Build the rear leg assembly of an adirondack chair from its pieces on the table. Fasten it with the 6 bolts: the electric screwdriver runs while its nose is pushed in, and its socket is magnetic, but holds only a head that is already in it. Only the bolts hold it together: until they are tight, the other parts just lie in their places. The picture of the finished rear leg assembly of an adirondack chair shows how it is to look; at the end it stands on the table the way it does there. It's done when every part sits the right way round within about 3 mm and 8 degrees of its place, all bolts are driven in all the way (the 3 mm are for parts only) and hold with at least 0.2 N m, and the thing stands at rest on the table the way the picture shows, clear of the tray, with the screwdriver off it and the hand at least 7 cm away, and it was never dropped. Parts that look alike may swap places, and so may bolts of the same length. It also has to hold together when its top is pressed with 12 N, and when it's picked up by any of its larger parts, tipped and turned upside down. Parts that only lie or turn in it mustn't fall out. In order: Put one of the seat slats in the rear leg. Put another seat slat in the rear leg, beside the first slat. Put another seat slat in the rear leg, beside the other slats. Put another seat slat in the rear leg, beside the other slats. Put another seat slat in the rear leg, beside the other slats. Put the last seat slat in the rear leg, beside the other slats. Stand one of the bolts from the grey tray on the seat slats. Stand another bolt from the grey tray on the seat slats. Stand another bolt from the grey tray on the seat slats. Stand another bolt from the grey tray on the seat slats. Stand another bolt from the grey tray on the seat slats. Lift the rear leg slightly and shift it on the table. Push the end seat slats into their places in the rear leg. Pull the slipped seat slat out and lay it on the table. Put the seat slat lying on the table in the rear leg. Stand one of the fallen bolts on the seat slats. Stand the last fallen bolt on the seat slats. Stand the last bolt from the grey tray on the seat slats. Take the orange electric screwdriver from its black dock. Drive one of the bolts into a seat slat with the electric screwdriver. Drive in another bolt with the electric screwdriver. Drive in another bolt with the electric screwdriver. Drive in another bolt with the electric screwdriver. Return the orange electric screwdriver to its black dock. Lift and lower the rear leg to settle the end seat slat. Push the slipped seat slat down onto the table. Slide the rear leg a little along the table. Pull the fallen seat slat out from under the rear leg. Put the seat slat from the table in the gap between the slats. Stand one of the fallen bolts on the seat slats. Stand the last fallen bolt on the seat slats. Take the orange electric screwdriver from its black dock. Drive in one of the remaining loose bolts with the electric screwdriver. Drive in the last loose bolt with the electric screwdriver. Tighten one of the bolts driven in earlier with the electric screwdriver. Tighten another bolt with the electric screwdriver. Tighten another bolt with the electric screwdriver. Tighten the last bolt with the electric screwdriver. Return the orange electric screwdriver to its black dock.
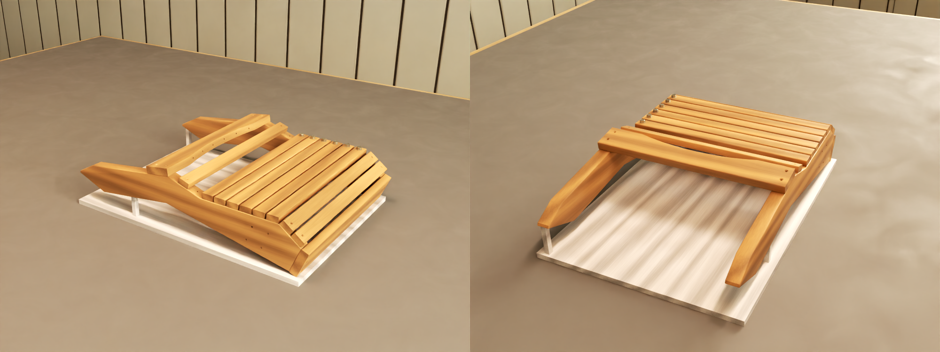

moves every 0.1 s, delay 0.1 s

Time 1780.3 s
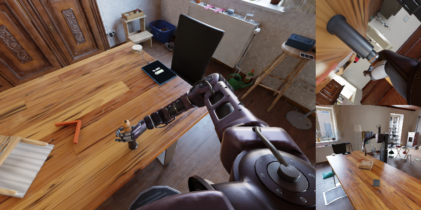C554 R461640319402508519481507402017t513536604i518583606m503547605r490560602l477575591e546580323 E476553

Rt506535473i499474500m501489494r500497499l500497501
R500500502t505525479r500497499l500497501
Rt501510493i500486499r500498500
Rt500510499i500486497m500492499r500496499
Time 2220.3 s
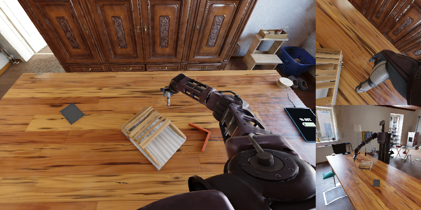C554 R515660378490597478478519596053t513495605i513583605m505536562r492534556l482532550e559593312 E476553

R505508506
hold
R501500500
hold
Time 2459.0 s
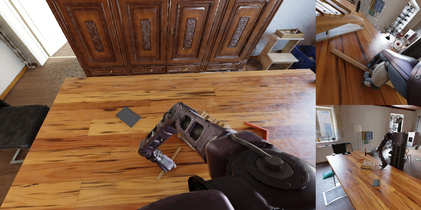C554 R517696298521597515578492438005t515526590i515549592m506538553r492535548l483534544e522600310 E476553

R499492499
R499481499
R499470500t501507497r499501499l499501500
R499461500
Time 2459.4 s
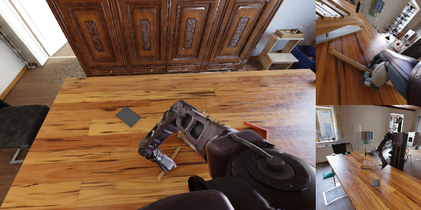C554 R517693298521597515578492438005t514526590i515549592m506538553r492535548l482535543e523598312 E476553

R499457500
R499456499e507468519
R499457498
R499456499e498462516
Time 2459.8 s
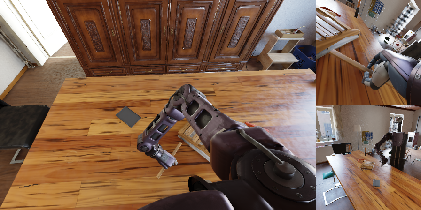C554 R517677298521597515578493438005t514526590i515549592m506538553r491536547l481535543e527586319 E476553

R499457499
R500462499e498466511
R501471499e498473507
R501482500
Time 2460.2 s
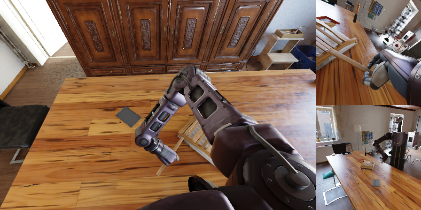C554 R517661298521597515578493438005t514526590i515548592m506538553r491536547l481535543e527573325 E476553

R500492499e495489502
R499498499
hold
hold
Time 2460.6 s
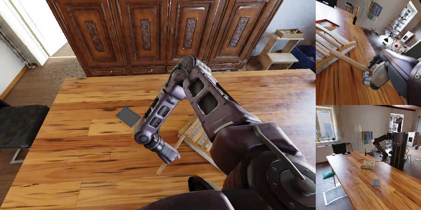C554 R517656298521597515578492438005t514526590i515548592m506538553r491536547l481535543e526567326 E476553

hold
hold
B497495498
B490484494
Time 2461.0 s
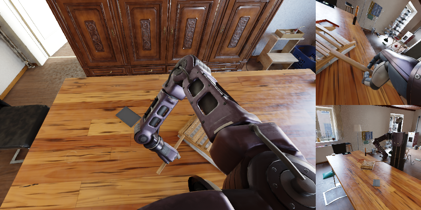C554 R517656298521597515578492438005t514526590i515548592m506538553r491536547l481535543e526567326 E476553

B481470490
B474460487
B471456485
B473458486
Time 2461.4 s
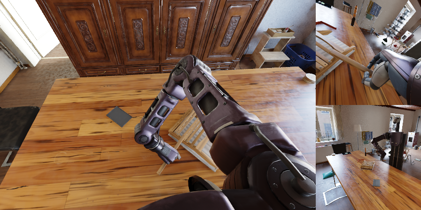C554 R517656298521597515578492438005t514526590i515548592m506538553r491536547l481535543e523567326 E476553

B479467489
B488481493
hold
hold
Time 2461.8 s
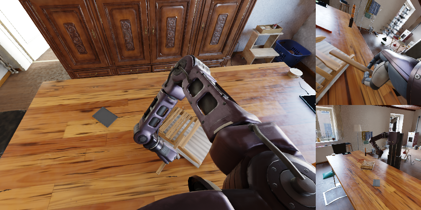C554 R515656298521597515578493438005t514526590i515548592m506538553r491536547l481535543e522567326 E476553

hold
hold
hold
R502499499
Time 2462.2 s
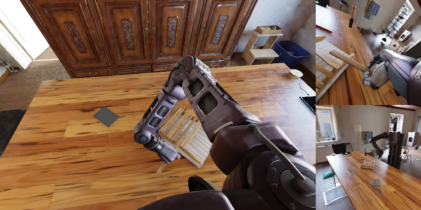C554 R517656298521597514578492438005t514526590i515548592m506538553r491536547l481535543e526567326 E476553

hold
hold
hold
hold
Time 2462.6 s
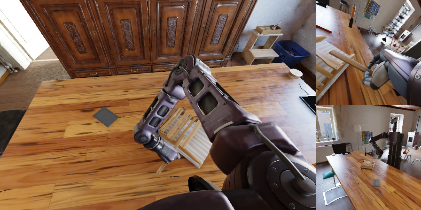C554 R517656298521597515578492438005t514526590i515548592m506538553r491536547l481535543e526567326 E476553

hold
hold
hold
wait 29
B499498508
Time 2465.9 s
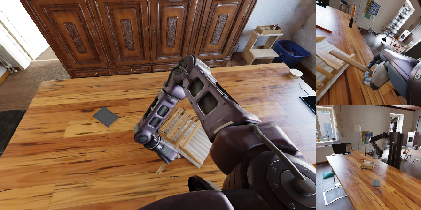C554 R517656298521597515578492438005t514526590i515548592m506538553r491536547l481535543e526567326 E476553

B498495524
B497491543
B496489555
B496487561
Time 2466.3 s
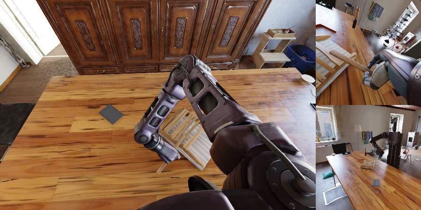C554 R517656298521597515578492438005t514526590i515548592m506538553r491536547l481535543e528567326 E476553

B496488558
B497490547
B498494529
hold
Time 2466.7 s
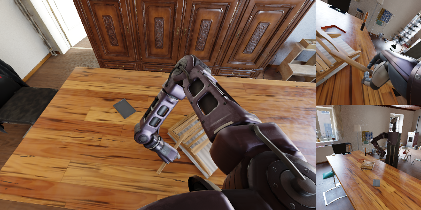C554 R517656298521597515578492438005t514526590i515548592m506538553r491536547l481535543e526567326 E476553

hold
hold
hold
hold
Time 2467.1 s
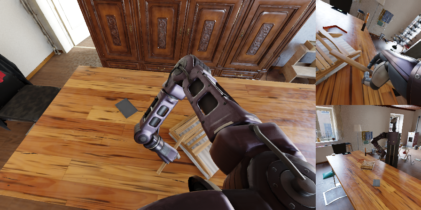C554 R517656298521597515578492438005t514526590i515548592m506538553r491536547l481535543e526567326 E476553

hold
hold
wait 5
R499505499
R499513499e500514500
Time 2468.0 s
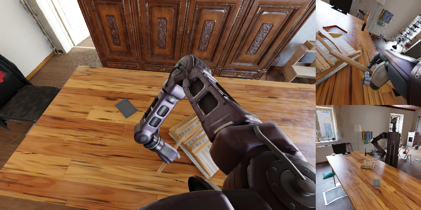C554 R517656298521597515578492438005t514526590i515548592m506538553r491536547l481535543e526567326 E476553

R500519499
R500518499e501520501
R500510499
hold
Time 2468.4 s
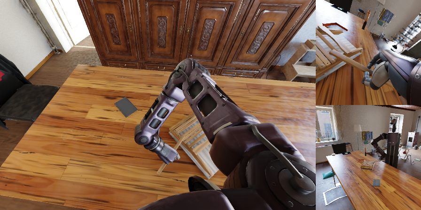C554 R517658298521597514578492438005t514526590i515548592m506538553r491536547l481535543e526568326 E476553

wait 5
R499500499
hold
hold
hold
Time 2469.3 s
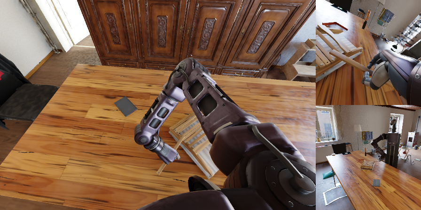C554 R517658298521597515578492438005t514526590i515548592m506538553r491536547l481535543e526569326 E476553

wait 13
R500500500
R503500503500501500500
R508501510500502500500
R514501519500503500500
R520501528500505500500
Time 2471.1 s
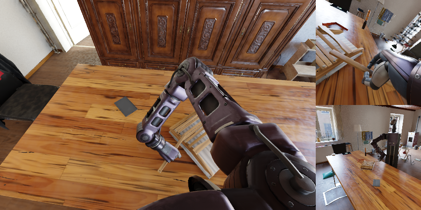C554 R519658301521597514577492437005t514526590i515548592m506538553r491536547l481535543e528569326 E476553

R524500534500506500500i501494497
R528501537500507500500
R529502538500507501500e527493501
R529502539500507501500
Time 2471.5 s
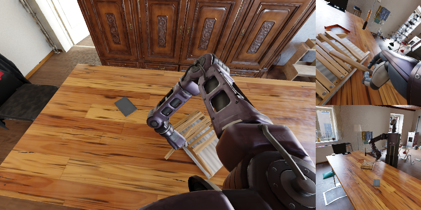C554 R529659314522597512571492430005t514526590i515549592m506538553r491536547l481535543e538566327 E476553

R528501539500507500500
R529500539500507500500
R528501538500507500500
R527503536500506500500
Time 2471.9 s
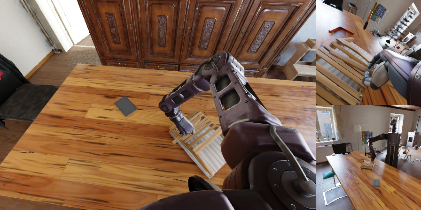C554 R540659330522597509564492424005t514526590i515549592m506538553r491536547l481535543e547565326 E476553

R523506531500505500500e502510497
R517511523501504500500
R510514514
R504515506501501500500
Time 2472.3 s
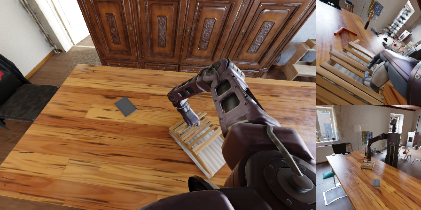C554 R549663341523597506559492419005t514526590i515548592m506538553r491536547l481535543e549569325 E476553

R501511501
R499506499
R499502499
hold
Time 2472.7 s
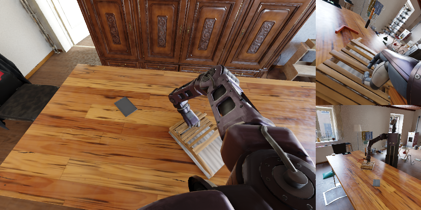C554 R550667343523597507558492419005t514526590i515548592m506538553r491536547l481535543e547574324 E476553

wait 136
R499500499
R500501499500500501500
R500503500501501503500
R501506500502502506500
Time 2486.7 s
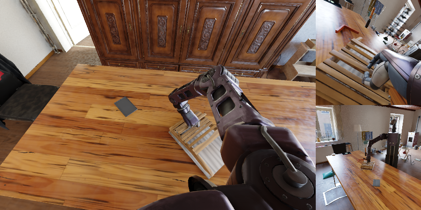C554 R549668343522597507558493419005t514526590i515548592m506538553r491536547l481535543e547574324 E476553

R501508500502502507500
R502508499501502506500e511506496
R500505500
R500503499501501501500
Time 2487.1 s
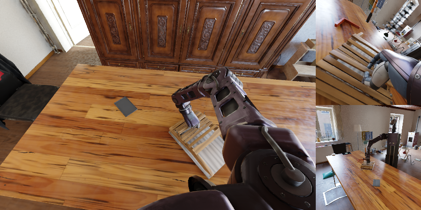C554 R550671343514599508556499417005t514526590i515548592m506538553r491536547l481535543e550576323 E476553

R499501499
hold
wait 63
R500500499
R500501499
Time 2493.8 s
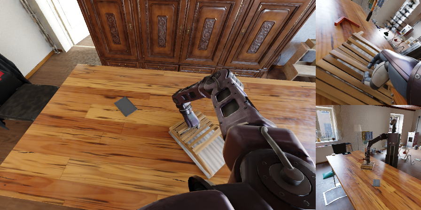C554 R550671343514599509556500417005t514526590i515548592m506538553r491536547l481535543e551576323 E476553

R500502499
R500503499501499501500
R500503499
R500503499
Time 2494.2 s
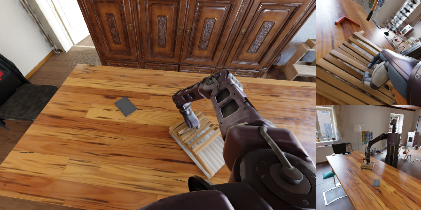C554 R550672343513599509557500418005t514526590i515548592m506538553r491536547l481535543e551577322 E476553

R499503499
R499502499
Rt501507497
Ri501493497
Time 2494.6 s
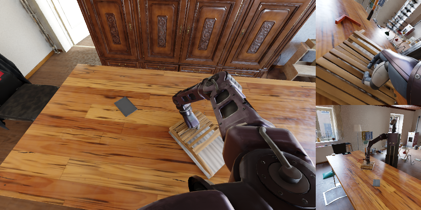C554 R550674343513599510557501418004t515526590i515548592m506538553r491536547l481535543e551578322 E476553

hold
hold
Rt501508497
hold
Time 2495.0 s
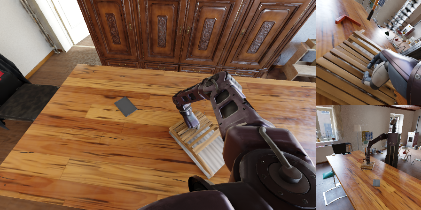C554 R550674343513599510557501418004t515526590i515548592m506538553r491536547l481535543e551578322 E476553

hold
hold
hold
Ri502492496
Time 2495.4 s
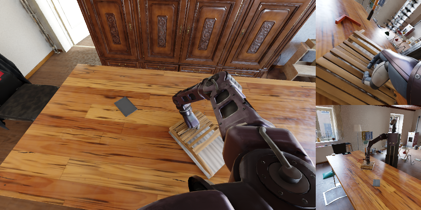C554 R550674343513599510557501418004t515527590i515548592m506538553r491536547l481535543e551578322 E476553

hold
hold
hold
hold
